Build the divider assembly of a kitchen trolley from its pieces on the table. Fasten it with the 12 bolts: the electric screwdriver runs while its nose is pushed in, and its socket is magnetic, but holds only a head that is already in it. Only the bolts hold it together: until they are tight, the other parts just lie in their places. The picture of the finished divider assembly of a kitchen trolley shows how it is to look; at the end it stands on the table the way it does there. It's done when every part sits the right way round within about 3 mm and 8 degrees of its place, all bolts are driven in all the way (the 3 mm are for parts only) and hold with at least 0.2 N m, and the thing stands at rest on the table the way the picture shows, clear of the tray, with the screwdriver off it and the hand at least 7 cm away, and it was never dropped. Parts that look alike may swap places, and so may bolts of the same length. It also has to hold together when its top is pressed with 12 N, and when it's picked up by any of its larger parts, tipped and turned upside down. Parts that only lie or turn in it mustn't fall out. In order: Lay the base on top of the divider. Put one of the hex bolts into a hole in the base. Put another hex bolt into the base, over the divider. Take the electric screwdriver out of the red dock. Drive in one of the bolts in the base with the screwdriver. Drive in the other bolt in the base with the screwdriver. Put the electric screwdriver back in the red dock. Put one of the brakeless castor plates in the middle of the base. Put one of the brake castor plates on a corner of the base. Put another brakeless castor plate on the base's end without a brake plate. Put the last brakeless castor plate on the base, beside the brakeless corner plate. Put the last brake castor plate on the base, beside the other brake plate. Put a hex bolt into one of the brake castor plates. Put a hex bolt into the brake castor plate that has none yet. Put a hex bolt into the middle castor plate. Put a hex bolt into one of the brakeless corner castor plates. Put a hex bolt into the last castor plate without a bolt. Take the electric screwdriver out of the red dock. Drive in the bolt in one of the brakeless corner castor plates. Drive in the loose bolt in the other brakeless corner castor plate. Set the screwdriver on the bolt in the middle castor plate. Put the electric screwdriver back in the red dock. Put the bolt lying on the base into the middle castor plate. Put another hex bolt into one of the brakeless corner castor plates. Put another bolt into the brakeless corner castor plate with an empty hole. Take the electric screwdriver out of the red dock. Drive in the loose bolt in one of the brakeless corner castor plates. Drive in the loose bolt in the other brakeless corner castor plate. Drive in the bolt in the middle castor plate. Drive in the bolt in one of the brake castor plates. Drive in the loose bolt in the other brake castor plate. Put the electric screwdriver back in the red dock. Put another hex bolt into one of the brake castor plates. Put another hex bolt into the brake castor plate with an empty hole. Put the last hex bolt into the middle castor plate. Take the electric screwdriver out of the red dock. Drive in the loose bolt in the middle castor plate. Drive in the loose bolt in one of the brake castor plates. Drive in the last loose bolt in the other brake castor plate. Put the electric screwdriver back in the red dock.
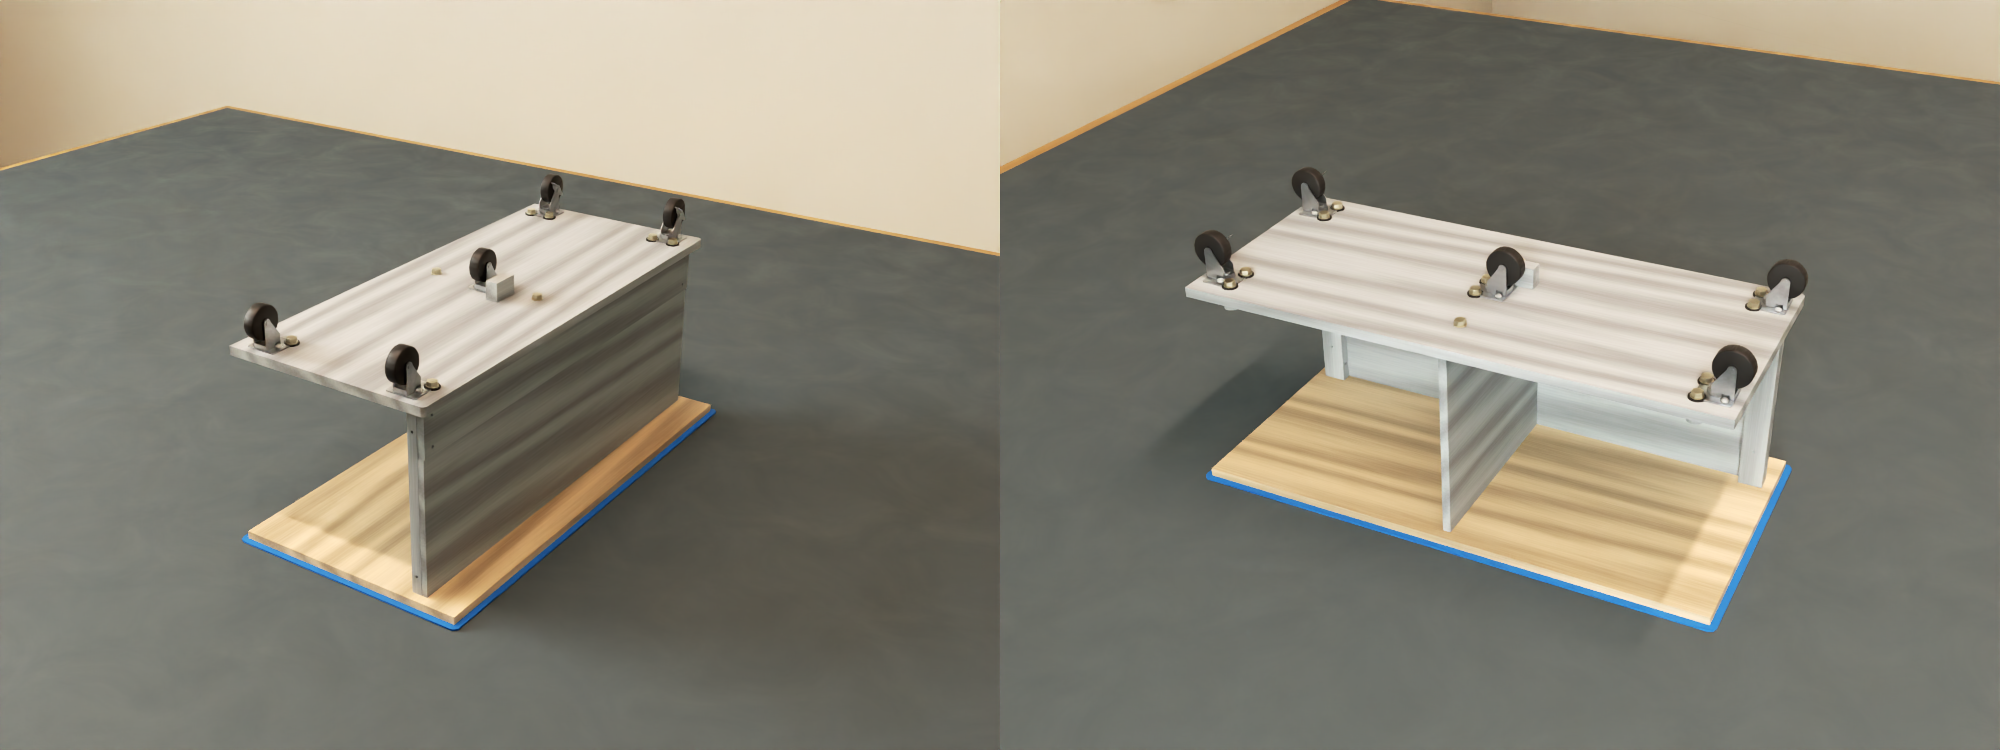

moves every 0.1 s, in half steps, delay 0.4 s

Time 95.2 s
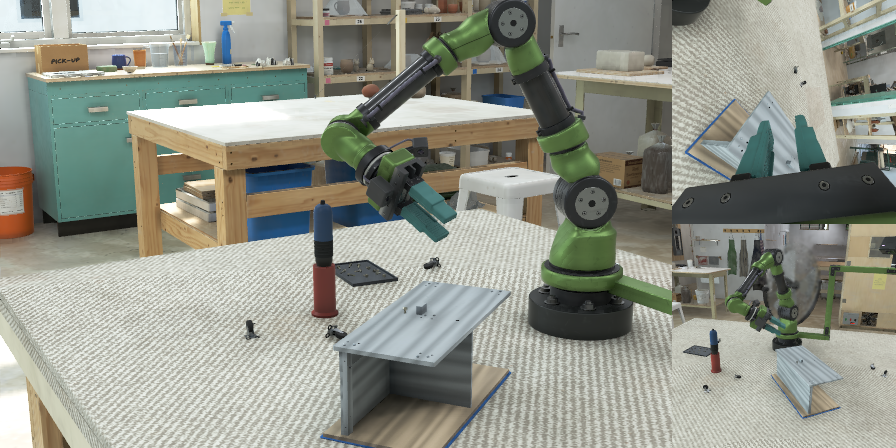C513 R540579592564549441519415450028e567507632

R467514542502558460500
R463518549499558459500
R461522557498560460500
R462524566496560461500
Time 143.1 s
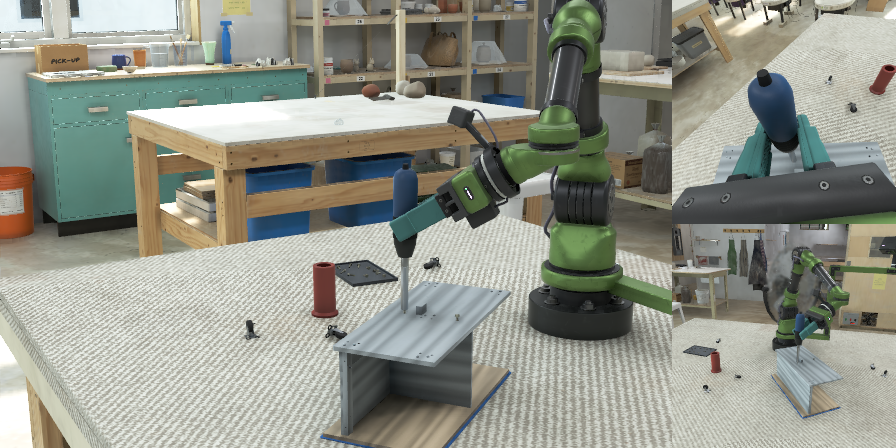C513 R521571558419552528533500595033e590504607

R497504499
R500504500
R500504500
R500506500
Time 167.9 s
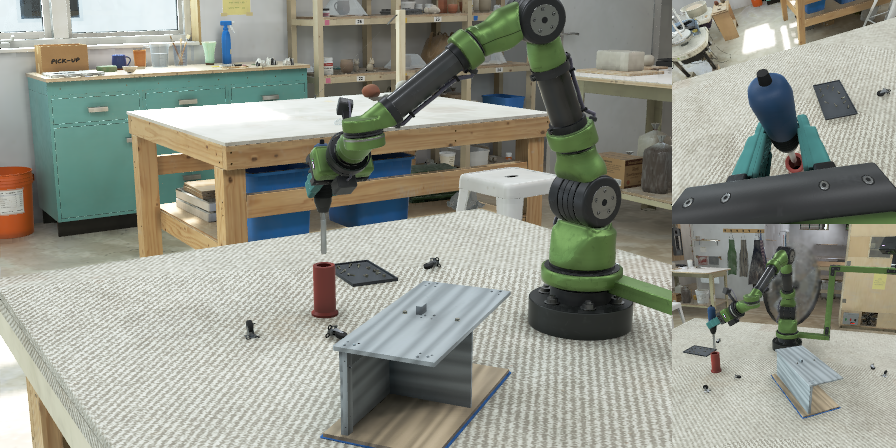C513 R493576652470553579593500536033e576504620

R500536500
R500548500
R500552500
R502552499
R502550499
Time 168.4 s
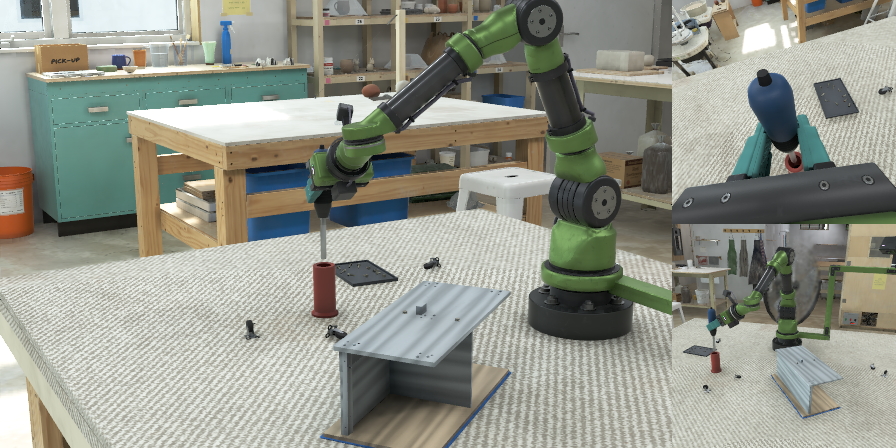C513 R493579652470553579593500536033e575505620

R502546499
R500540500
R500532500
R500524500
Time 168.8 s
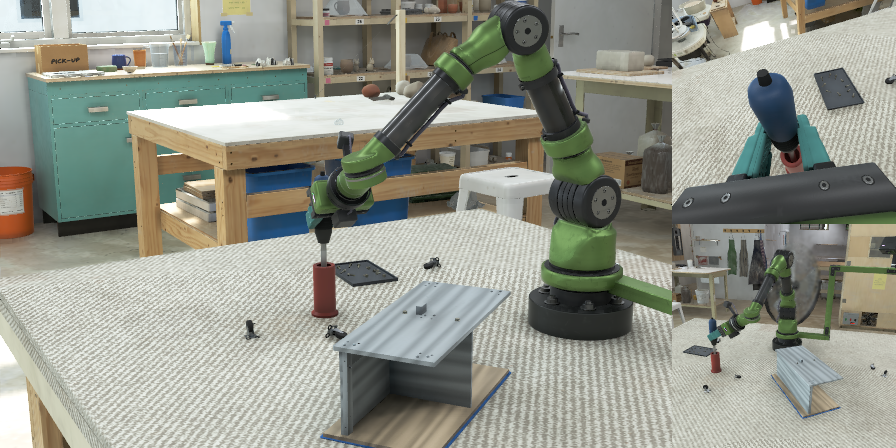C513 R493591652470553579593500536033e569508617

R500516500
R500510500
R499506498
hold
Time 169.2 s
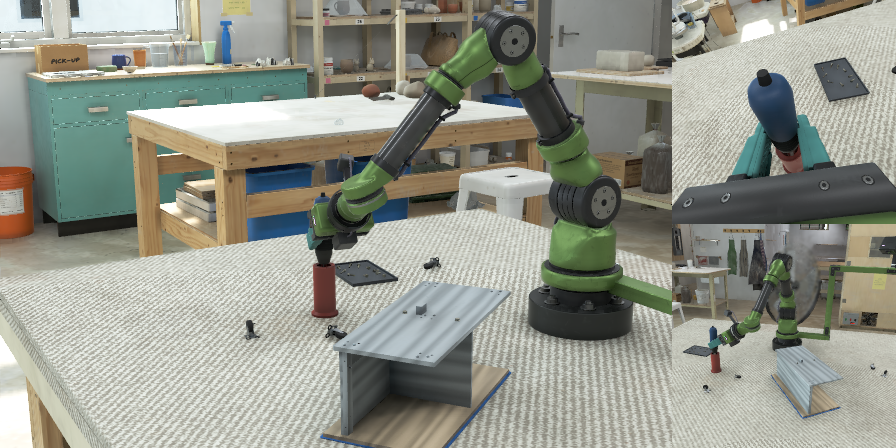C513 R493599652470553579593500536033e564511614

R500500500
hold
hold
hold
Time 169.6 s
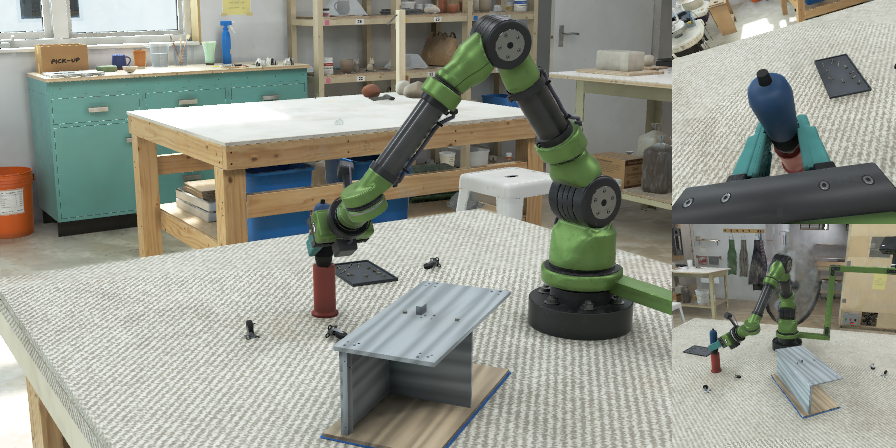C513 R493601652470553579593500536033e562513613

R500500500500500500525
hold
hold
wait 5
R501500497
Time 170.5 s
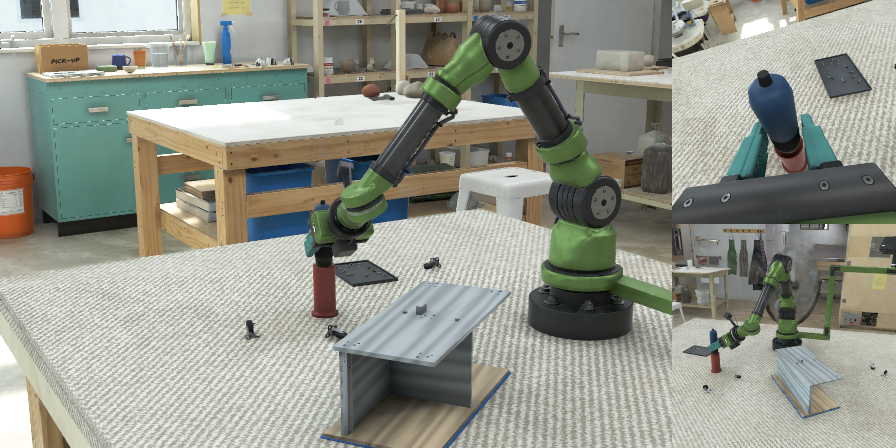C513 R493601652470553579593500536048e562513613

R504500491
R507498480
R513496470
R516492459
R517488453
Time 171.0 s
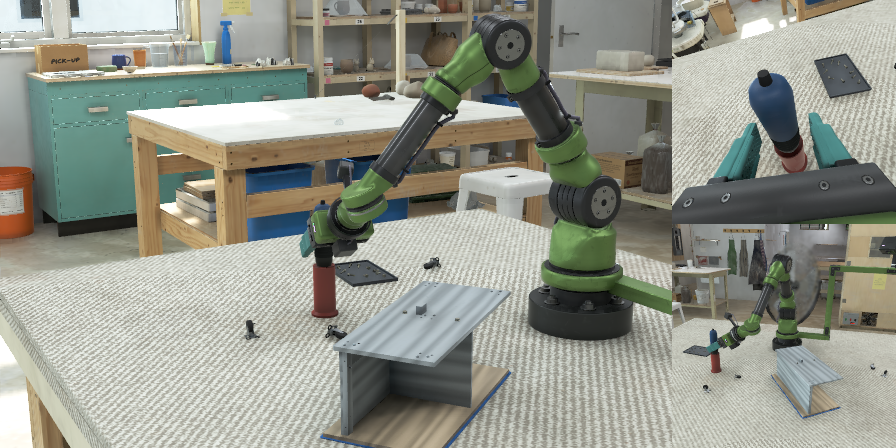C513 R493601652470553579593500536058e562513613

R516486459
R509492479
hold
R501500502
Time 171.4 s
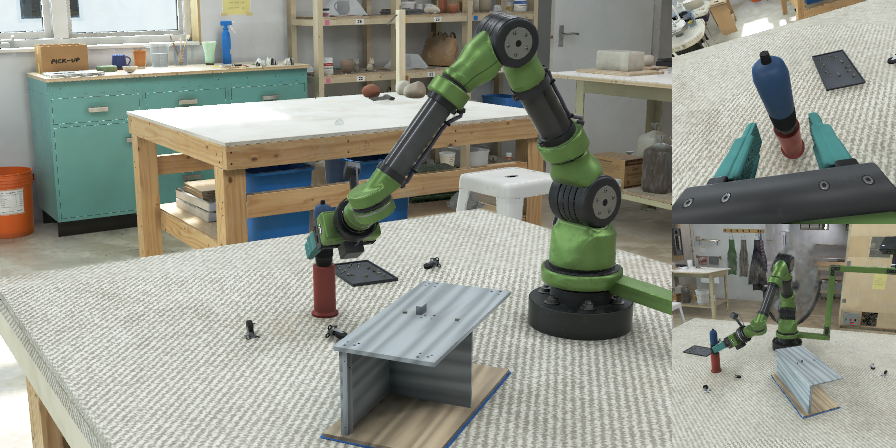C513 R496600644469553579593500536058e564512611

hold
hold
R500500500
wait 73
R500496496495496496500
R500490491487492494500
R505486488476490491500
R513488486468486484470
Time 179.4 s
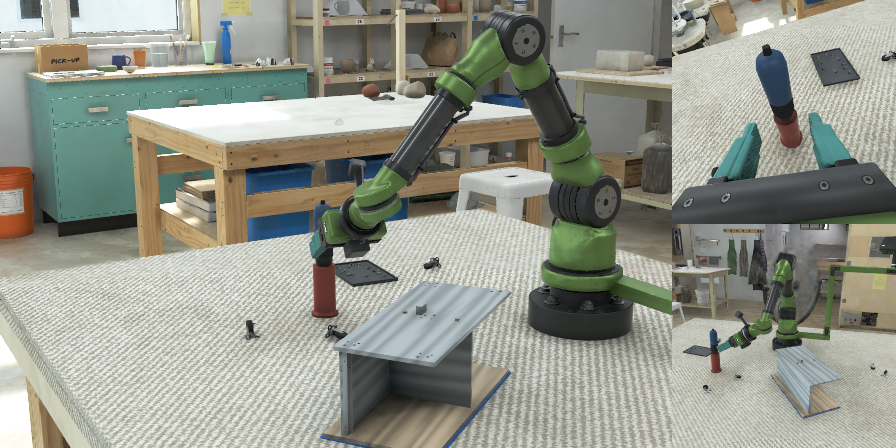C513 R498599640470553579593500536058e566511610

R524502482459482477500
R534516476454478471500
R533530469454476469500
R525540463455476470500
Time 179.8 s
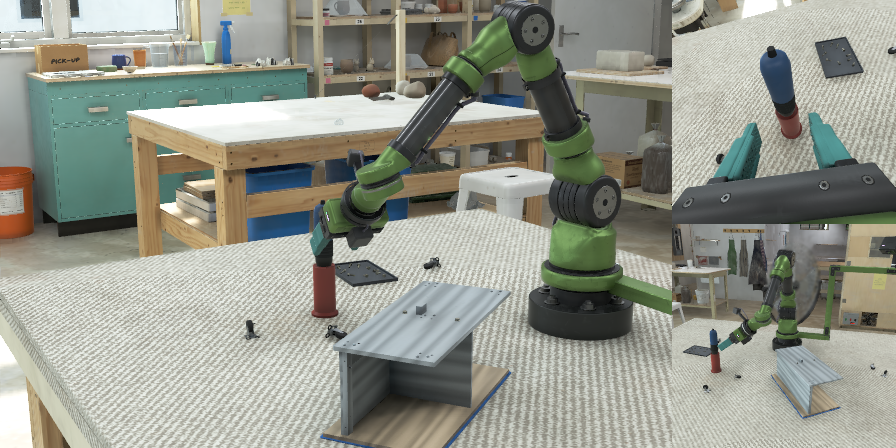C513 R499596638468565569591500542058e570508615

R513548454457476474500
R501554449461476476500
R491560452465480479500
R489564460469486483500
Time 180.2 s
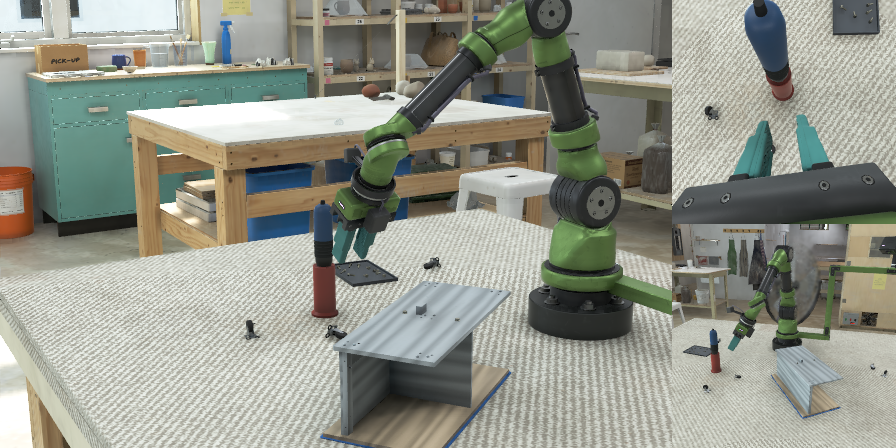C513 R505601632476589538582498557028e579503625

R491558473478490485500
R493550483484494488500
R496538489489496493500
R497526495495496496500
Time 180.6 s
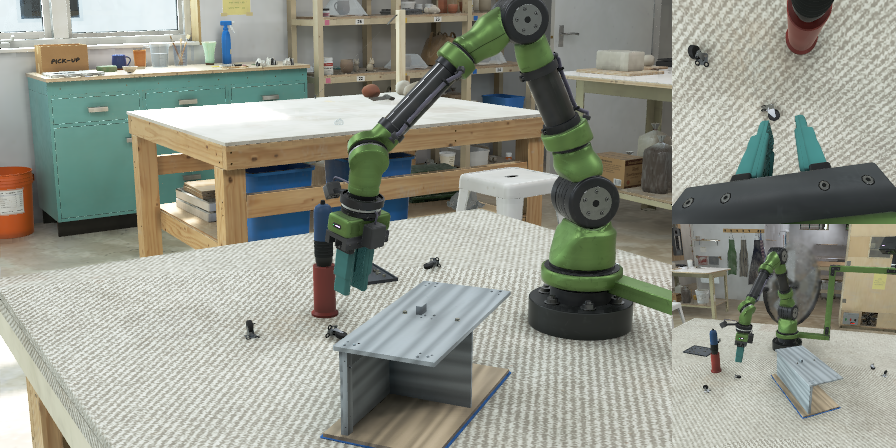C513 R505613622488599508572503569028e571505628

R499514498498498497500
hold
hold
hold
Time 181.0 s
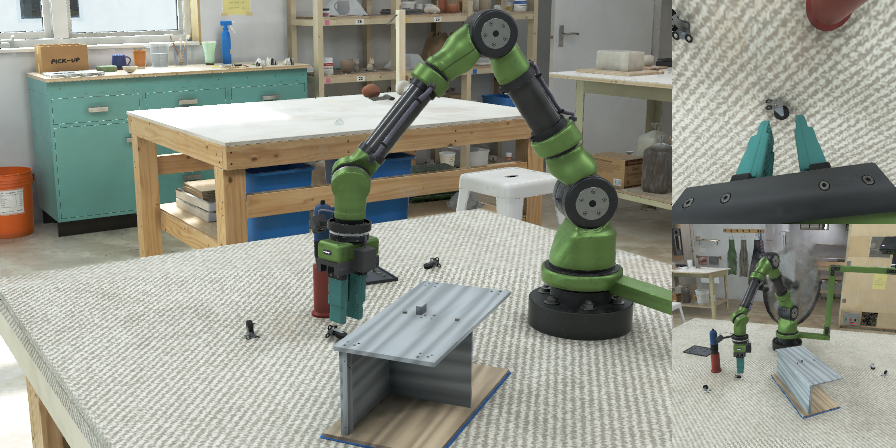C513 R503623618496600497569505572028e560511630

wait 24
R498510497500508500500
R497518495500514500500
R498520497500510500500
R497518499
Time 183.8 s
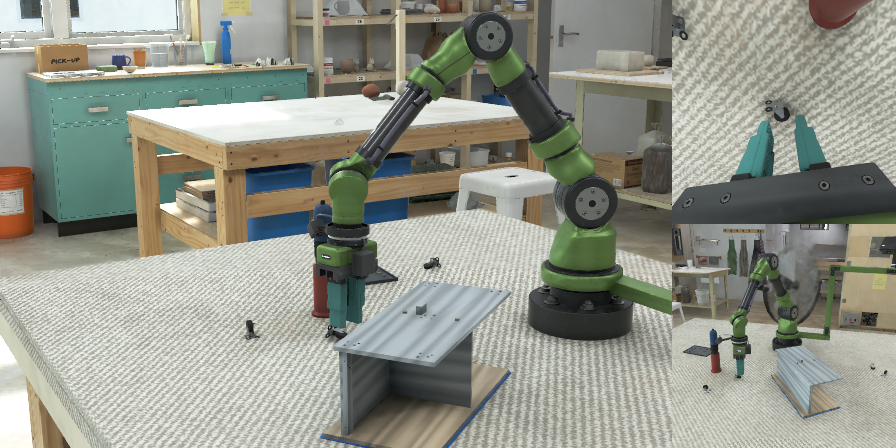C513 R503624618497600496569505573028e559512631

R500514500
R500510500
R500508500
hold
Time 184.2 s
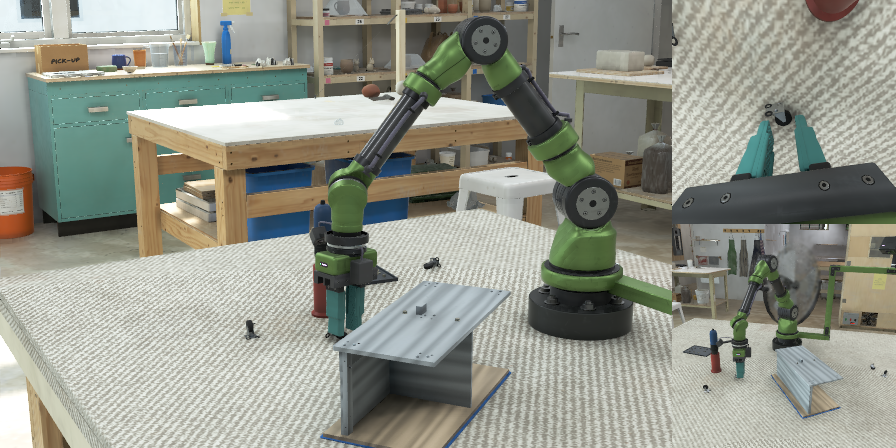C513 R502628617497600497574505568028e557513630

R501502502
R501502502500500500486
hold
hold
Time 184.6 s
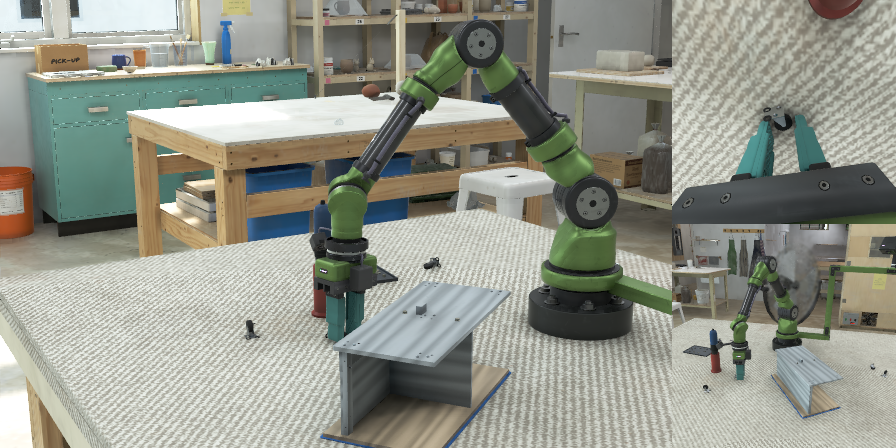C513 R502630617496600497573505568028e555514630

hold
hold
hold
R499500498500500500494
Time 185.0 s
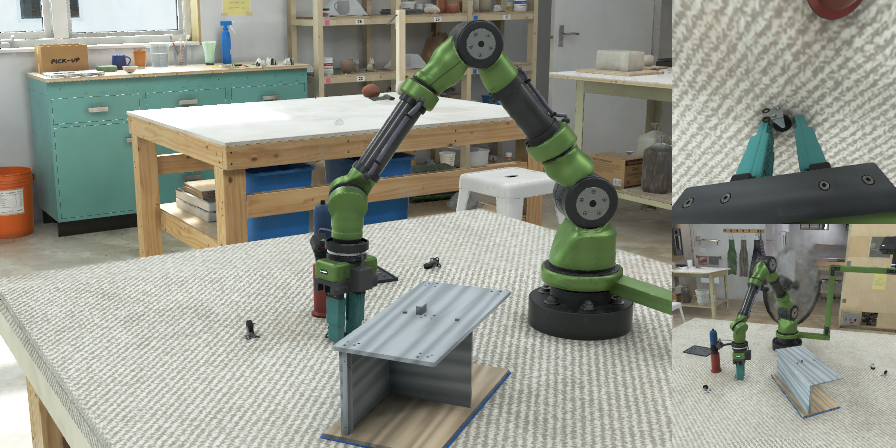C513 R503631618496600497573505568021e555514630

hold
hold
hold
hold
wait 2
